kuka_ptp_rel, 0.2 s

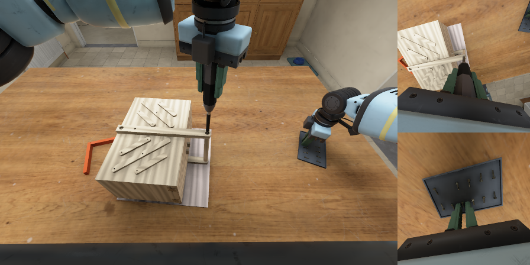R joints 105 52 -100 71 89 -69 -44, 565 -424 15, 0 0 -100, -90 43 0, 10. L joints 133 6 -85 80 -75 99 45, 483 -27 331, 0 0 -100, -51 -86 0, 29. Torso joints 411. Base. Camera 187 0 550, 62 0 -78, -1 -100 0

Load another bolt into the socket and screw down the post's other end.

R: PTP_REL {A1 -0.01, A2 0.15, A3 -0.01, A4 0.27, A5 -0.07, A6 0.02, A7 0.13}
R: GRIP(0.0)
L: GRIP(0.2)
